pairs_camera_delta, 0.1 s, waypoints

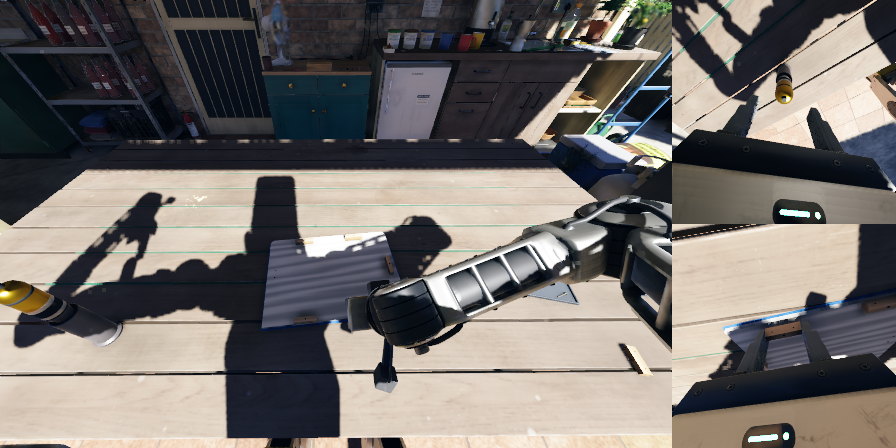R 70 171 448, -4 35 94, -99 8 -8, 46. L -457 57 274, 0 69 73, 71 51 -48, 68. Base. Head 1 47. Camera 480, 0 -68 -73

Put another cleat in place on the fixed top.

R: position x=+0 y=+2 z=+2 rotation rx=-0.1 ry=+0.0 rz=-0.1 grip=-10 | L: position x=+1 y=+0 z=+0 rotation rx=+0.1 ry=+0.2 rz=+0.1 | base forward=+0 left=+0 turn_left=+0.0 | head pan=-0.1 tilt=-1.0
